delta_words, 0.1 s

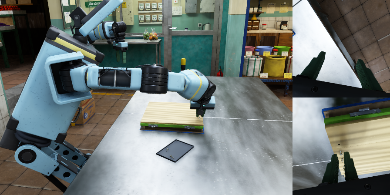R 256 491 1101, 5 85 52, -100 0 8, 13. L -172 295 1551, 0 100 0, -59 0 81, 66. Base. Camera 563, -1 34 94, 100 3 0

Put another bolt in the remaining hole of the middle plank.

R up 12
